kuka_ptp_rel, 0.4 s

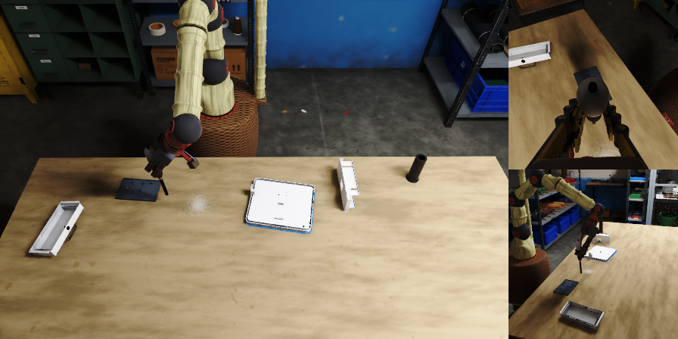R joints 1 0 43 77 -30 79 123, 524 -148 948, -26 -49 -83, -91 42 4, 29. Torso joints 58. Base. Camera 1373 171 1893, -66 0 -75, 0 100 0

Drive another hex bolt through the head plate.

PTP_REL {A1 8.00, A2 3.22, A3 -0.68, A4 -2.38, A5 -2.23, A6 2.46, A7 3.27}
GRIP(0.1)
